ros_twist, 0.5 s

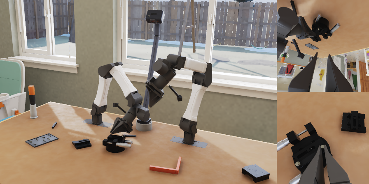R 291 -56 82, 73 -26 -63, -30 -95 5, 8. L 259 148 257, 25 -60 -76, 92 39 -1, 24. Camera 1555 667 728, -87 -40 -28, -42 91 2

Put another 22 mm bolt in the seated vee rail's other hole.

right_twist: {linear: {x: 0.001, y: 0.000, z: -0.003}, angular: {x: 0.00, y: 0.00, z: 0.00}}
right_gripper: {position: 0.023}
left_twist: {linear: {x: 0.000, y: 0.000, z: 0.000}, angular: {x: 0.00, y: 0.00, z: 0.00}}
left_gripper: {position: 0.024}
